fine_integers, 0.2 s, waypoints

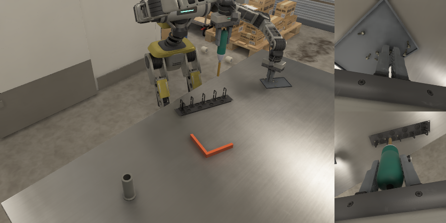R 498 -29 1106, 0 0 -100, 0 -100 0, 36. L 421 379 776, 0 0 -100, -92 -39 0, 6. Base. Camera 1400 -678 1590, -72 32 -62, 40 92 0
49779,-2862,110606,-31403,-32,-34,3613,42119,37943,77643,-26210,17319,-15,613,0,0,0

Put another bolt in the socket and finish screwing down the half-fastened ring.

49787,-2866,110657,-31540,-21,-62,2607,42249,37555,77556,-26104,17455,-17,15,34,-1,0
